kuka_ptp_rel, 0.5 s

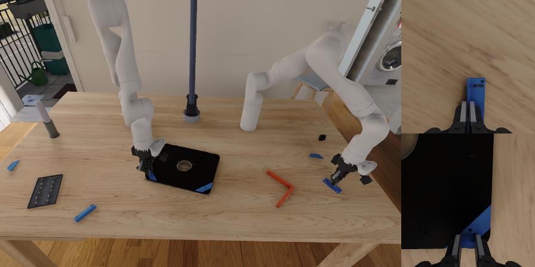R joints 19 37 -5 112 6 31 47, 441 -171 47, 0 0 -100, 96 -27 0, 17. L joints -17 51 34 93 -36 49 35, 469 642 29, 0 -1 -100, 52 -85 1, 1. Camera 1072 28 783, -77 2 -64, 0 100 4

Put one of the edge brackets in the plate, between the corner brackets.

R: PTP_REL {A1 -0.16, A2 -0.54, A3 -0.08, A4 0.14, A5 0.01, A6 0.25, A7 0.14}
R: GRIP(28.7)
L: PTP_REL {A1 0.10, A2 -0.32, A3 0.17, A4 -0.07, A5 0.22, A6 0.36, A7 -0.17}
L: GRIP(0.0)
